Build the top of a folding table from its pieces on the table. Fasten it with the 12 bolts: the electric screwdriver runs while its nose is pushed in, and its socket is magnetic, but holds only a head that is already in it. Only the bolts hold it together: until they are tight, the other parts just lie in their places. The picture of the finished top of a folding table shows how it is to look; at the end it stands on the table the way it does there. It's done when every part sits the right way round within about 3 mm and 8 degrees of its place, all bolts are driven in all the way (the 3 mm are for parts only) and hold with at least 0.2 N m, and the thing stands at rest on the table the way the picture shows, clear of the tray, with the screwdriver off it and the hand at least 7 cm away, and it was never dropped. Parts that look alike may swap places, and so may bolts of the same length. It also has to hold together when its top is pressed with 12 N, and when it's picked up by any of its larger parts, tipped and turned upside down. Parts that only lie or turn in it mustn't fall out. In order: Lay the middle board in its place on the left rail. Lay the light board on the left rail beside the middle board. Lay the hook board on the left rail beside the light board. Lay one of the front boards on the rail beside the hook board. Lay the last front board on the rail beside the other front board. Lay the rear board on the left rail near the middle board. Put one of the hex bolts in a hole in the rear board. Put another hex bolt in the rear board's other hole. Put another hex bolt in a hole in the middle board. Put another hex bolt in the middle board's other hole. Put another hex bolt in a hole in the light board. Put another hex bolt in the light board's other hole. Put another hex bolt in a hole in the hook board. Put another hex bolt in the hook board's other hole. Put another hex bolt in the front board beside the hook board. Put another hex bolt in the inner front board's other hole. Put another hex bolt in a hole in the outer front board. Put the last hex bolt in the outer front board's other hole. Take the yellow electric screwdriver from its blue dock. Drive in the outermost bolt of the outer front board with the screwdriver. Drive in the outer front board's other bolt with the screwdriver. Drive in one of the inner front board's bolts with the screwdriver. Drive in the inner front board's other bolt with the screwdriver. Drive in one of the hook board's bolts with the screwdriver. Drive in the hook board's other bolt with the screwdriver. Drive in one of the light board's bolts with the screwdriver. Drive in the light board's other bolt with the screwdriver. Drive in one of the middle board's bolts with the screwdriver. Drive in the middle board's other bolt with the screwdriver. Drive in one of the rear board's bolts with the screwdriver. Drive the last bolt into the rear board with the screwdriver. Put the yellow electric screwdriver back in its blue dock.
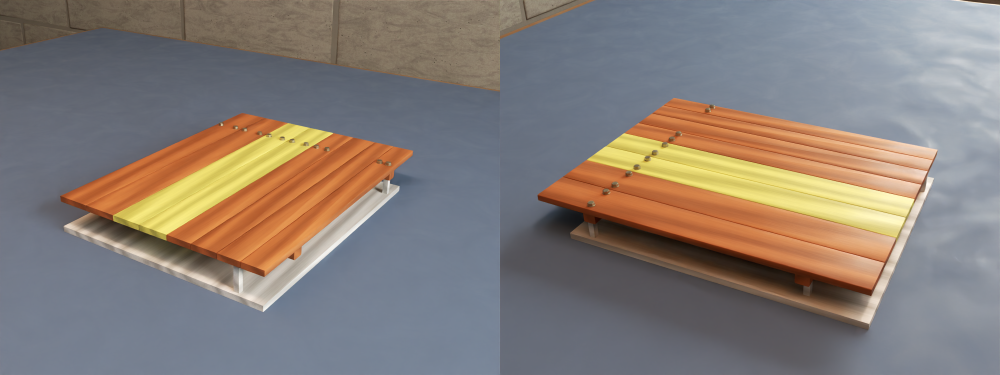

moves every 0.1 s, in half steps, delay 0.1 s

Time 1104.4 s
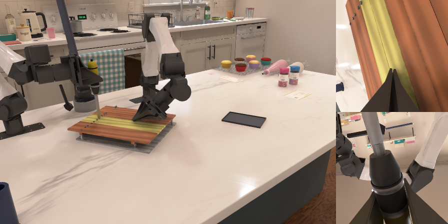C522 R442571493590502544456501590031 L467602481425562476552577537002

R477590510
R477592510
hold
hold
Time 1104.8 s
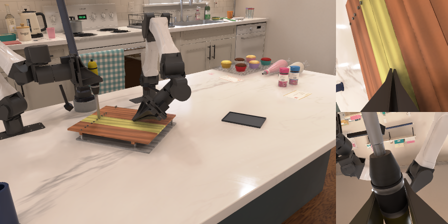C522 R442571493590502544456501590031 L467602481425562476552577537002

R477592510
hold
hold
hold
